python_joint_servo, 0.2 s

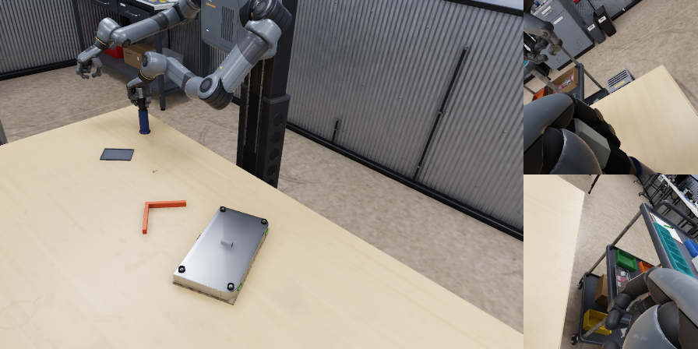R joints -23 60 0 116 33 -50 40, 460 -470 184, 0 0 -100, 97 -25 0, 2, tips 18 33 107, 25 60 109, 6 44 75, -13 40 67. L joints 42 6 -83 95 23 -59 34, 339 -243 137, -2 3 -100, -38 92 4, 32, tips 17 -24 123, 26 -73 124, 6 -71 125, -13 -40 66. Torso joints 773. Base. Camera 923 1168 848, -55 -60 -57, -77 63 9
right.servo_j([-0.406, 1.053, 0.005, 2.021, 0.575, -0.879, 0.690])
right.gripper.move(0.002)
right.move_thumb(0.018, 0.033, 0.107)
right.move_index(0.025, 0.060, 0.109)
right.move_middle(0.006, 0.044, 0.075)
right.move_ring(-0.013, 0.040, 0.067)
left.servo_j([0.741, 0.108, -1.457, 1.657, 0.400, -1.021, 0.586])
left.gripper.move(0.032)
left.move_thumb(0.017, -0.024, 0.123)
left.move_index(0.026, -0.073, 0.124)
left.move_middle(0.006, -0.071, 0.125)
left.move_ring(-0.013, -0.040, 0.066)
torso.move(0.773)
base.move(0.000, 0.000, 0.000)

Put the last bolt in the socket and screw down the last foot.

left.servo_j([0.740, 0.109, -1.458, 1.655, 0.402, -1.021, 0.585])
left.gripper.move(0.021)
left.move_thumb(0.018, -0.033, 0.121)
left.move_index(0.026, -0.068, 0.124)
left.move_middle(0.006, -0.067, 0.123)
left.move_ring(-0.013, -0.040, 0.065)
